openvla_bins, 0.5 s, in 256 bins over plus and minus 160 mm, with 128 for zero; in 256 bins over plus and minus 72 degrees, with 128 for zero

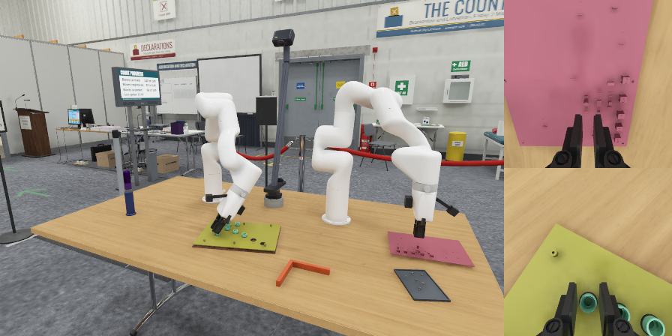R -136 229 1198, -53 85 2, -32 -22 92, 24. L 591 218 1067, 1 97 23, -35 22 -91, 12. Camera 547, -1 -97 -23

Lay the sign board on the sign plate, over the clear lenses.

128 116 125 128 128 128 68 128 128 128 128 128 128 34
